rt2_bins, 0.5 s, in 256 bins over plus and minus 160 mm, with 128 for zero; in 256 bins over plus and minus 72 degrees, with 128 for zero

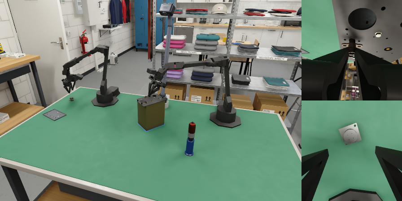R 129 -730 851, -1 -1 -100, -97 -25 1, 62. L 237 -28 972, 47 -43 -77, 63 77 -4, 7. Camera 1341 318 1507, -85 -26 -45, -29 96 0

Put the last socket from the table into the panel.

0 128 128 128 128 128 128 17 127 128 123 127 122 128 248
